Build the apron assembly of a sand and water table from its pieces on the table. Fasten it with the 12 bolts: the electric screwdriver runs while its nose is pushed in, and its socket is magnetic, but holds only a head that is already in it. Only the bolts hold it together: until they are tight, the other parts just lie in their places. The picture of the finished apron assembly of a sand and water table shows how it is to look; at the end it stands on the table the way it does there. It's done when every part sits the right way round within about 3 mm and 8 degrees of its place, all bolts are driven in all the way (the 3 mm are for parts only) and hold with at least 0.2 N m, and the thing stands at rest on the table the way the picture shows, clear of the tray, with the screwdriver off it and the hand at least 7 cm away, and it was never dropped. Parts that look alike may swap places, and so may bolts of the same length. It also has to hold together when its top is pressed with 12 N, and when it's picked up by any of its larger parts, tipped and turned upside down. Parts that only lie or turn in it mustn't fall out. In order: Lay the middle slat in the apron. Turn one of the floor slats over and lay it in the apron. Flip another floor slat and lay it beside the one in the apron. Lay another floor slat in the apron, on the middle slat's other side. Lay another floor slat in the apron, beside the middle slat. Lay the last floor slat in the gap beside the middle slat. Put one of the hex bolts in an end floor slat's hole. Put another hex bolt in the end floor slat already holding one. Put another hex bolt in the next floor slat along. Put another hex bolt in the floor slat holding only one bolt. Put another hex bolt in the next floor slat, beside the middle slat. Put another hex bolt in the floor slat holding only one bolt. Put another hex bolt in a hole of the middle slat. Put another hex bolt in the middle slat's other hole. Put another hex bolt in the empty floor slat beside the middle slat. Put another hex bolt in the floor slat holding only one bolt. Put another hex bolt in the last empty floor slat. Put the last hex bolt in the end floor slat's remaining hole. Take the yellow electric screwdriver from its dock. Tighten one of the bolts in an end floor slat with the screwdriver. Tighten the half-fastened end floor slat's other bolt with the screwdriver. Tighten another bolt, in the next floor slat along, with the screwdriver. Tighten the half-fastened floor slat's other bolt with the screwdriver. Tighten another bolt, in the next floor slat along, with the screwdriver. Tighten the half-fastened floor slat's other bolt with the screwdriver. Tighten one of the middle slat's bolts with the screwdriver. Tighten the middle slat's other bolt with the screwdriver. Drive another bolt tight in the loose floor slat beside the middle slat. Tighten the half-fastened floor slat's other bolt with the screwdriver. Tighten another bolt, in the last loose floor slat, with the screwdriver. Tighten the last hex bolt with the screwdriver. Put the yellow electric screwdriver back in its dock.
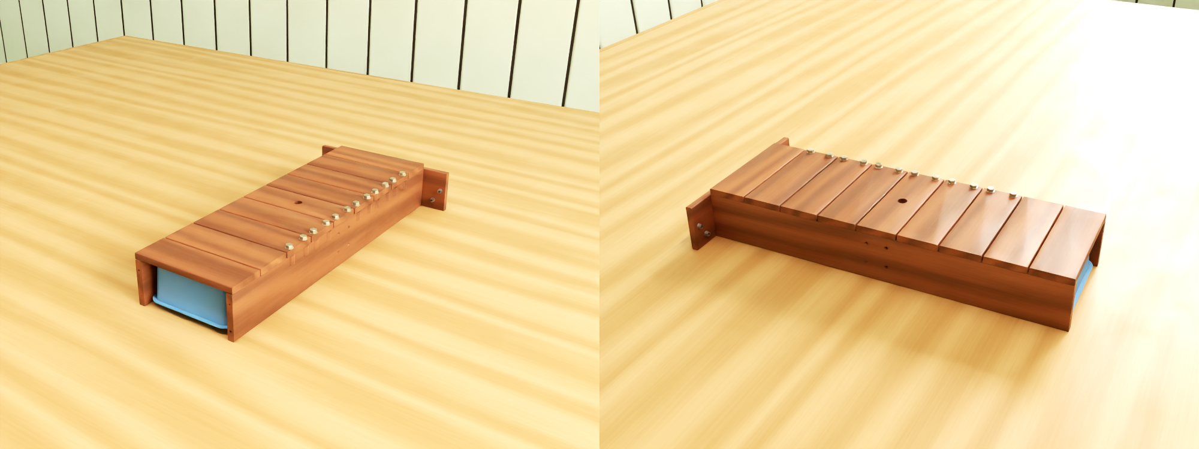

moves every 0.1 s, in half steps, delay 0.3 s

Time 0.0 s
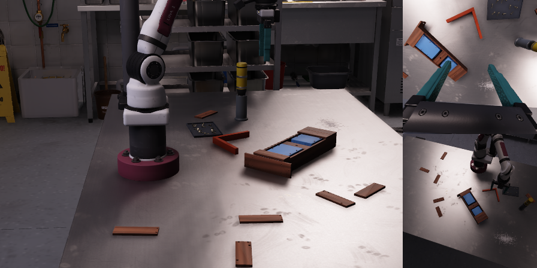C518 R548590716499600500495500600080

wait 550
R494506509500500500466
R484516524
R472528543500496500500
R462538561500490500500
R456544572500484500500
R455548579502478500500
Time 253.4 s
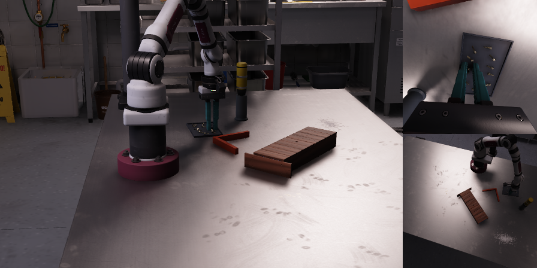C518 R510655746500600499403500476011

R501474496498500500500
R505452483494500499500
R512440461485502497500
R520442439474502495500
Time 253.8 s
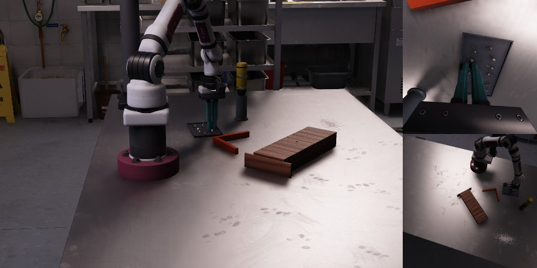C518 R510655746500600499403499476006

R527456425462502494500
R530468418453500491500
R534474415451500490500
R532478416450502488500
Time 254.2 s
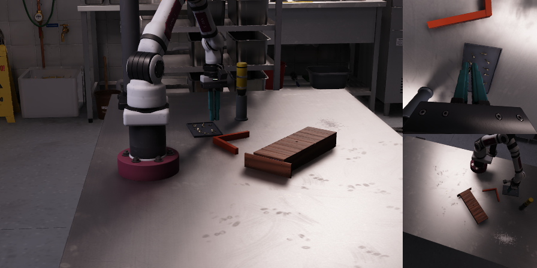C518 R513644739502600491403500477006

R532482416450502488500
R533486413451502490500
R535488413451502490500
R535490413451500490500
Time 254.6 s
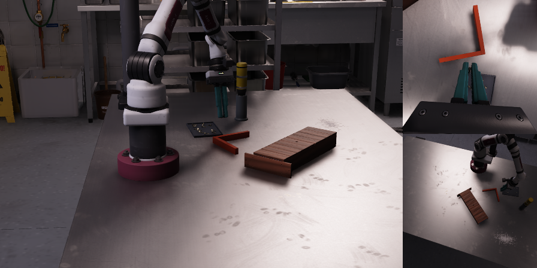C518 R519638723508592461403499478006

R535492413451500490500
R535494413450500488500
R533496413450500488500
R534496415451500490500
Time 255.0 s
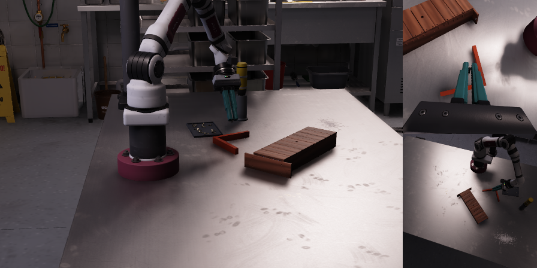C518 R526635706513574434402499479006

R534498415451502490500
R533500413453500489500
R534502407459500490500
R533506412468500494500
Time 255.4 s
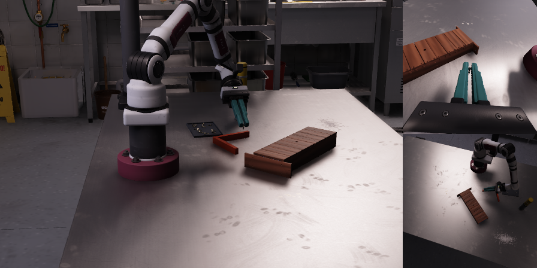C518 R533634689517547413402500481006

R528514429481500496500
R519518455491498498500
R510522478
R505518493
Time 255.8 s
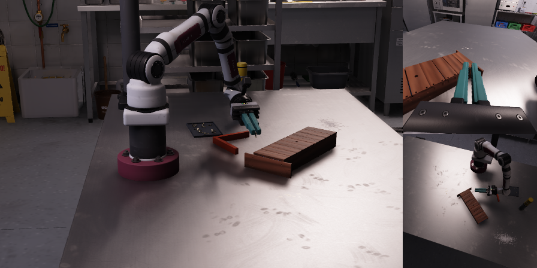C518 R541634671518520404402501482006

R502510500
hold
hold
hold
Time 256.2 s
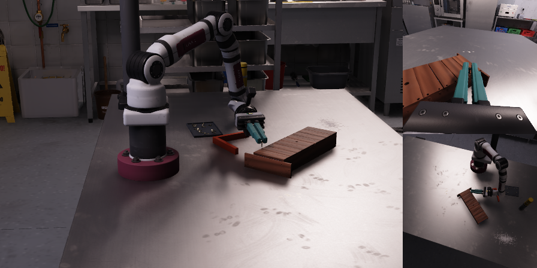C518 R543638665519516403402501481006

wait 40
R502502498
hold
R502502498
hold
R500502500
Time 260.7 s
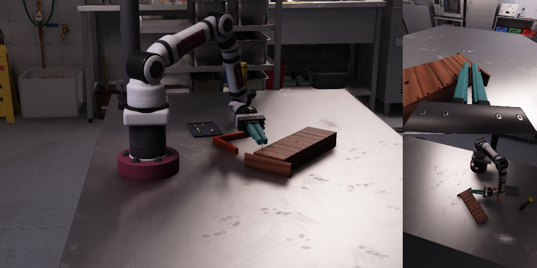C518 R544639665519516403402501481006

hold
R500504500
R500506500
hold
hold
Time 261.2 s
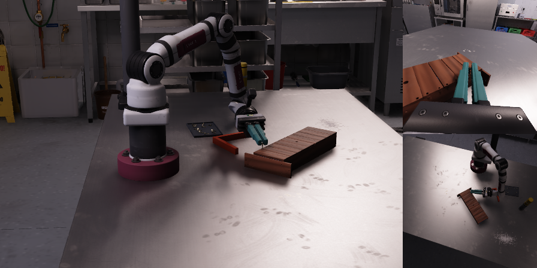C518 R544639665519516403402501481006

hold
hold
hold
hold
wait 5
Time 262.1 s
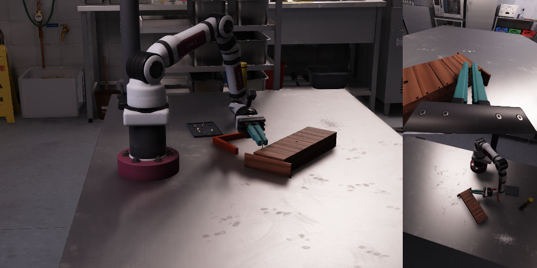C518 R544639665519515403402501481006

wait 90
R500504500
R500506500
R500506500
R500504500500500500515
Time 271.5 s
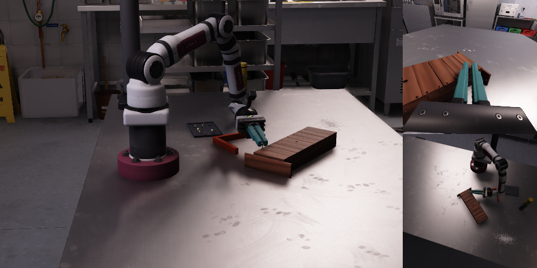C518 R544640665519516403402501481006

R500502500500500500506
hold
hold
R500494500
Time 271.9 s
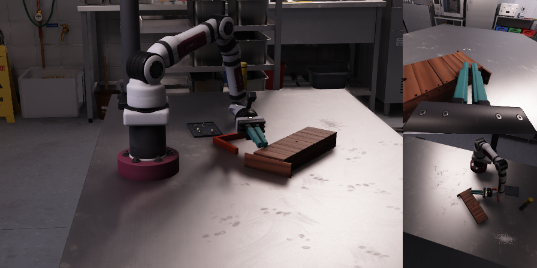C518 R544641665519516403402501481006

R498478502
R493468514502502498500
R484470540505510493500
R476478562509520486500
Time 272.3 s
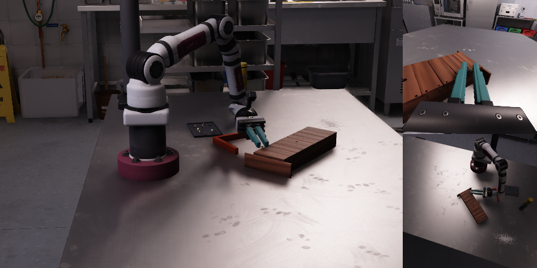C518 R544640665519516403402501481012

R472486571516532476500
R470494572520540469500
R471498567524546467500
R474500563524546467500
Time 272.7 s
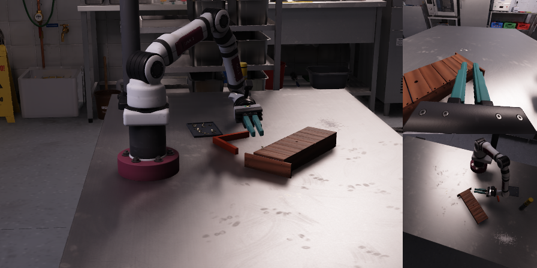C518 R540635674511520403401509490012

R476500560524546467500
R476502560524546467500
R476504560525546464500
R476506560525546464500
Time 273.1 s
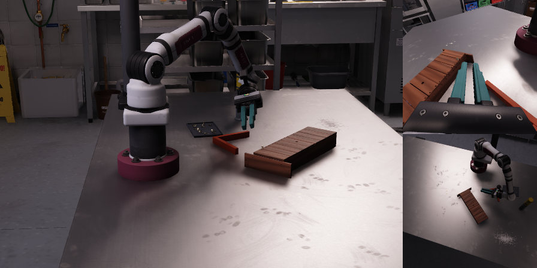C518 R534634687488536407408530523012

R476506560526548466500
R476504560526548466500
R476504560526546466500
R476504560526546466500
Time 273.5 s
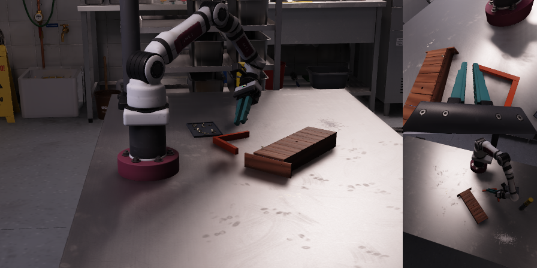C518 R528635699473556422429543556012

R476506560526548466500
R476508562526548466500
R478508562526546466500
R478508560526546466500
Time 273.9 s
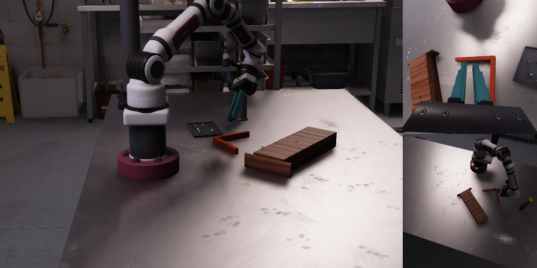C518 R523636711467576443462544581012

R477512558526548466500
R477514558526548466500
R475516558526546466500
R476520560526544468500
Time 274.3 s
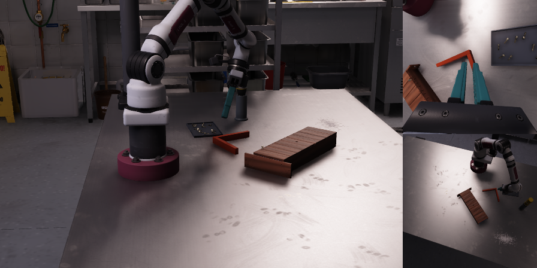C518 R517638723473591468500533594012

R473532567526544468500
R475544564521538473500
R479548547515524483500
R487544527509512492500
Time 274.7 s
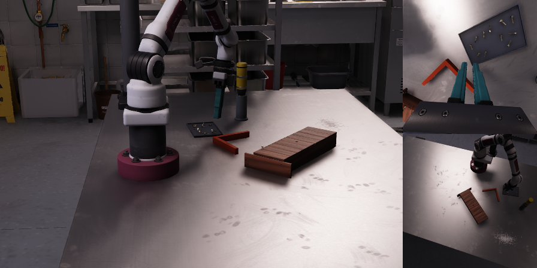C518 R512642735489599491535513593012

R495534513
R499524504
R500512500502500500500
hold
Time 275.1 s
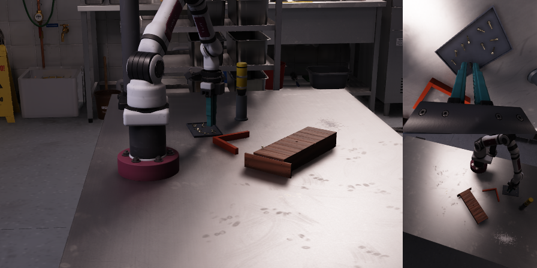C518 R508651743499600499550501587012

hold
hold
hold
hold
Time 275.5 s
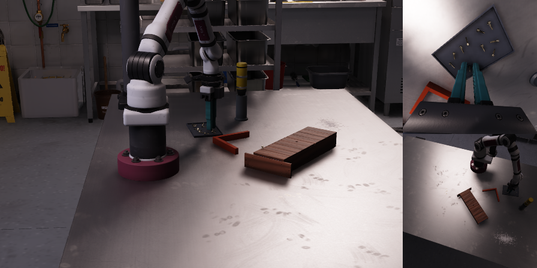C518 R508653744499600501550500587012

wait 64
R500500500500498500500
R500502500500486500500
R498504500500474500500
R498508500500478500500
R500512500
R500510500
R500506500500500500488
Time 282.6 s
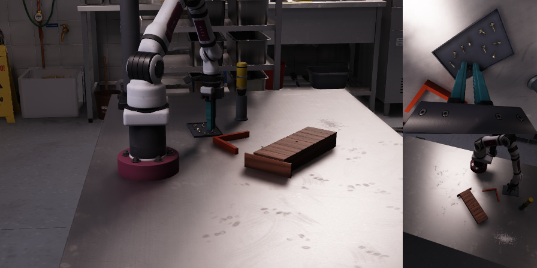C518 R508654744499600501542500591012

hold
hold
hold
R500502498
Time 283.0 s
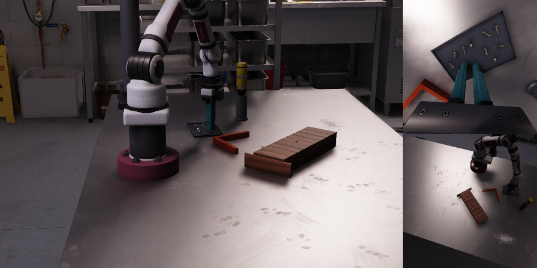C518 R508655744499600500538500593012

R501484496
R504462491498498502500
R515442474496490511500
R525438454490480520500
R531446441484472530500
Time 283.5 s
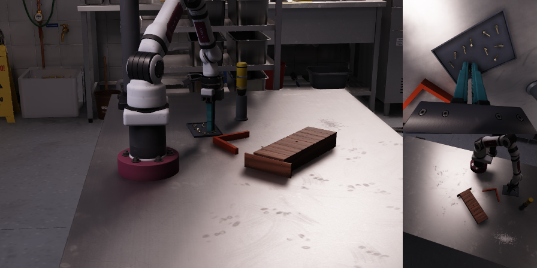C518 R508654743499600501538500593006

R530462437481466537500
R531474434480462541500
R529482433480460543500
R531486432480460541500
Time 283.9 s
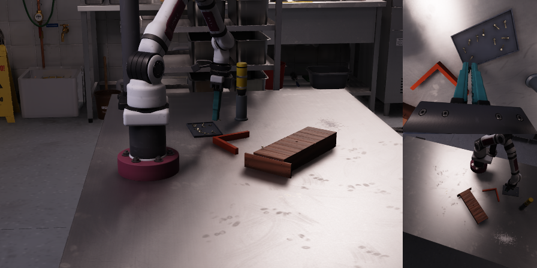C518 R512642735487599494526509596006

R531490432480462541500
R533492432480462541500
R533492432480460541500
R531494432480460541500
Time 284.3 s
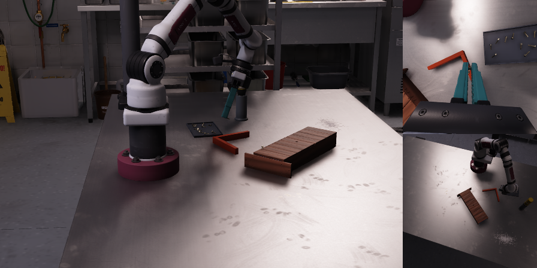C518 R519638722464590475494524597006

R531496430479460539500
R530496428480460541500
R529498431480458541500
R529498433480460541500
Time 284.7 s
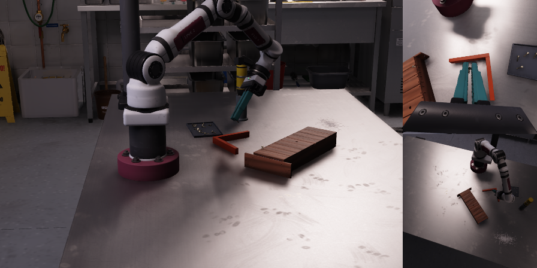C518 R526635709450572453461530587006

R531498432480460541500
R533498432480460541500
R533498430480460541500
R535500423481462539500
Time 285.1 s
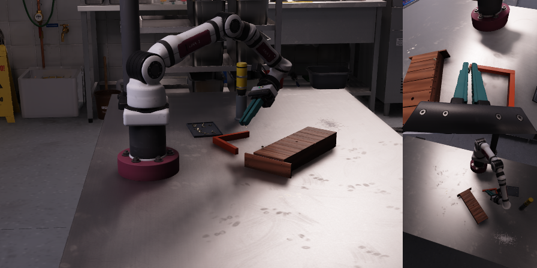C518 R533635695448550430432525568006

R540502418483464536500
R539508422489472525500
R532514438493484514500
R519520463
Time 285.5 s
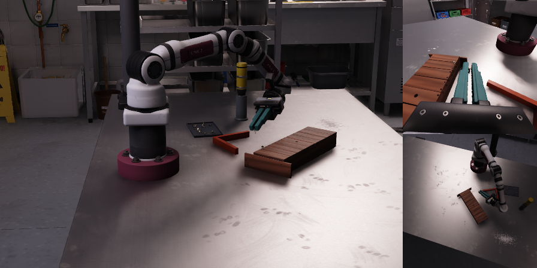C518 R540634681458526413411510545006

R509522486498496502500
R504516497
hold
hold
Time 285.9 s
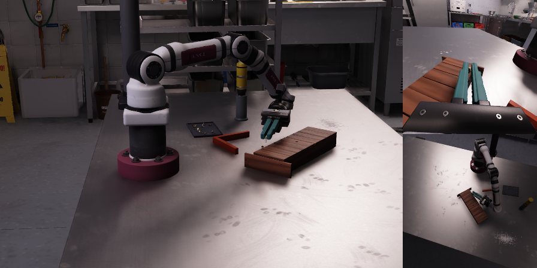C518 R546637668467515407406501534006

hold
hold
hold
hold
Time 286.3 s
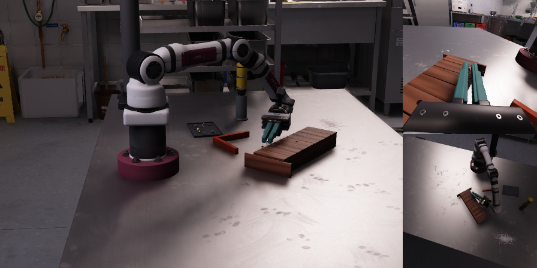C518 R547639668468515407405501533006

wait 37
R498500502
R496502503
hold
hold
R500502502
hold
R500504500
R500504500
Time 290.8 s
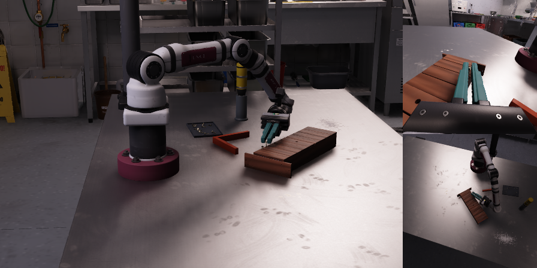C518 R546639668468515407405501533006

R500504500
hold
hold
hold
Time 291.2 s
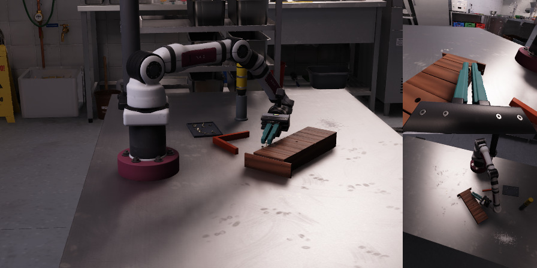C518 R546640669468515407405501533006

hold
hold
hold
hold
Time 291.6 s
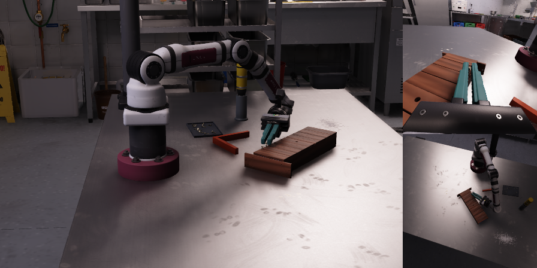C518 R546640669468515407405501533006

hold
hold
hold
hold
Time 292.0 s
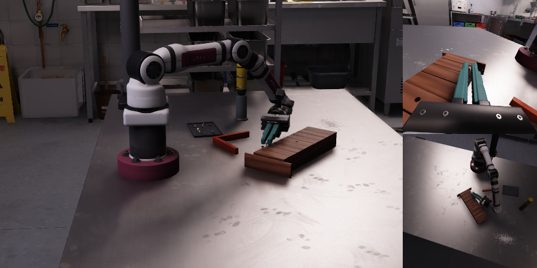C518 R546640669468515407405501533006

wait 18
R500502500
R500506500
R500506500
R500506500500500500514
R500502500500500498506
hold
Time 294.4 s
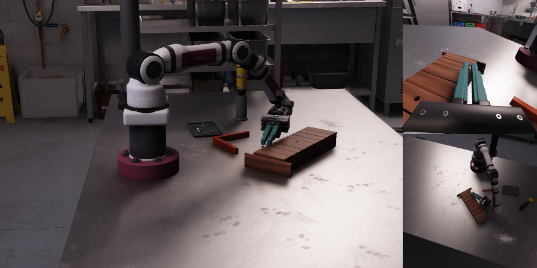C518 R546641669468515407405501533006

R500500500
hold
hold
R500494500
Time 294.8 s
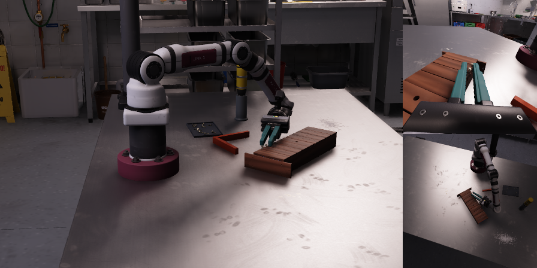C518 R546641669468515407405501533012

R497478505
R489466517502504498500
R478468541502510491500
R470478561504520481500
R467488570506532468500
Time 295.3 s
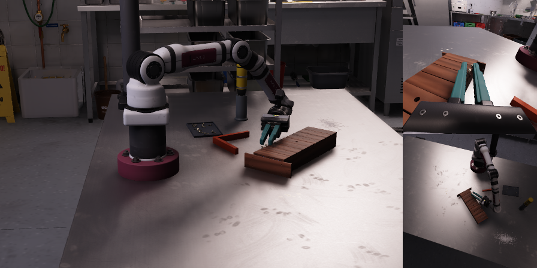C518 R546639669468515407405502533012

R467496568508542462500
R468502562508546460500
R469502557510546459500
R471504557510546457500
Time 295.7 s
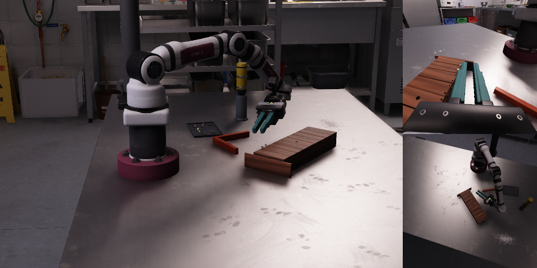C518 R540634680459523412411512544012

R471504559510546457500
R471504559510546457500
R473502559510546457500
R473504559511548457500
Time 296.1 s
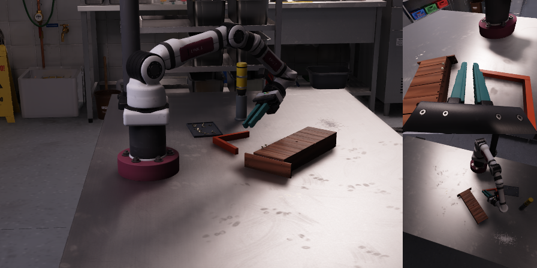C518 R534635692444543429435531570012

R471504559511548457500
R471506559511546457500
R471508559510546457500
R471508559510546457500
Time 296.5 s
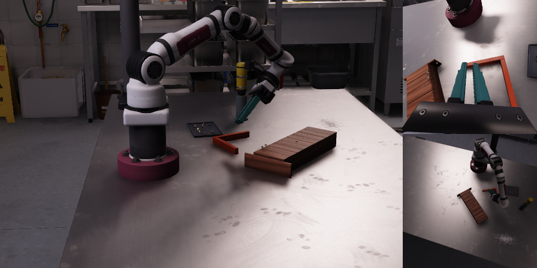C518 R527635703442565451471540587012

R473508559511546457500
R475510556511546457500
R475512556511546457500
R475514556510546457500
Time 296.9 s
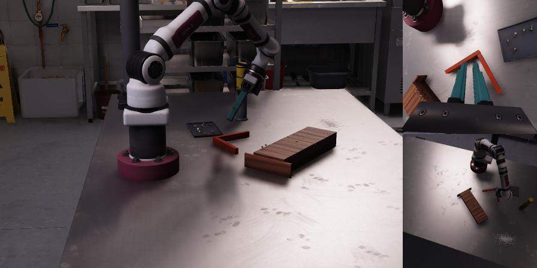C518 R521637715453584472511537592012

R475520558510544459500
R470530561510542459500
R469538559509536465500
R475546548509526476500
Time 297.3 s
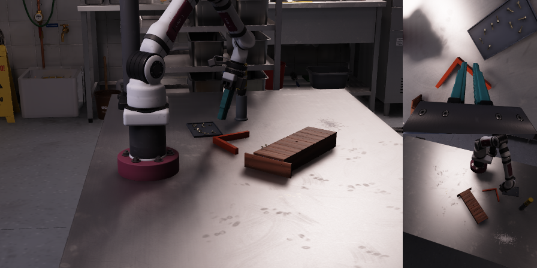C518 R515640726475596490548521585012

R486548530505514487500
R493540514503506495500
R497526505
hold
